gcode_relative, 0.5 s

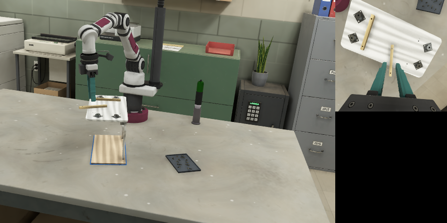R 465 -41 236, -6 7 -100, 81 59 0, 26. Camera 1778 473 669, -94 -15 -32, -19 98 9

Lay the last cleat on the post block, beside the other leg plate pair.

G91 G1 X0.3 Y-0.1 Z-5.8 A-0.1 B-0.2 C0.3 S26.0
